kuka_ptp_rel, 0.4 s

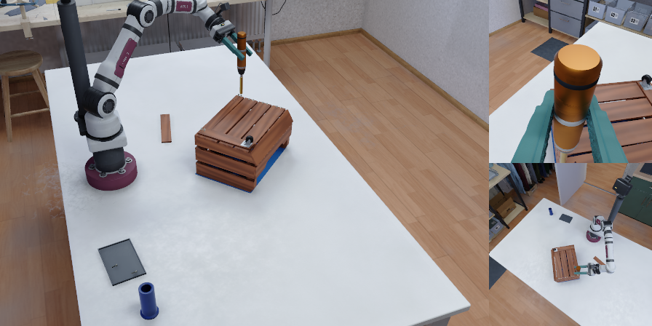R joints -34 38 70 -95 104 -104, 508 81 335, 43 -77 -46, -87 -49 0, 31. Camera -82 -1475 1144, 28 74 -61, 94 -35 2

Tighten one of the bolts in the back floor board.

PTP_REL {A1 0.01, A2 0.12, A3 0.60, A4 0.16, A5 -0.46, A6 0.85}
GRIP(1.2)
